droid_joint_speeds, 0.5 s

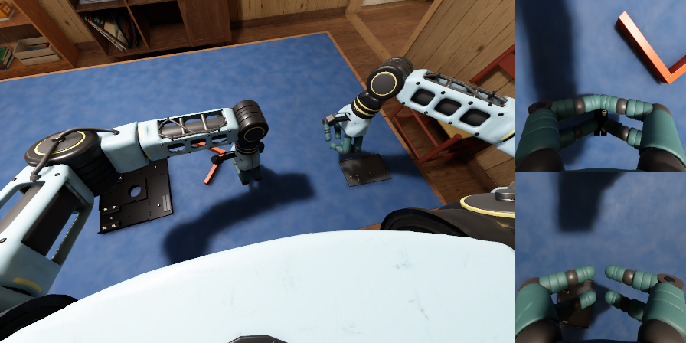R joints 32 79 -43 117 87 -79 27, 386 -308 867, -2 21 -98, 99 11 0, 10, tips 19 -13 109, 19 13 109, -19 13 109, -19 -13 109. L joints 70 6 -93 88 70 -91 -85, 385 -36 811, -1 12 -99, 98 19 1, 0, tips 19 4 106, 19 -4 107, -19 -11 110, -19 12 109. Torso joints 681. Base. Camera 114 -16 1360, 43 -10 -90, -22 -97 0

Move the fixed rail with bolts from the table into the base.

[0.00, 0.00, 0.00, 0.00, 0.00, 0.00, 0.00, 0.91, 0.000, 0.000, 0.000, 0.000, 0.000, 0.000, 0.000, 0.000, 0.000, 0.000, 0.000, 0.000, -0.06, 0.48, 0.08, 0.44, 0.02, -0.04, 0.58, 1.00, 0.000, 0.000, 0.000, 0.000, 0.000, 0.000, 0.000, 0.000, 0.000, 0.000, 0.000, 0.000, 0.000, 0.000, 0.000, 0.000]
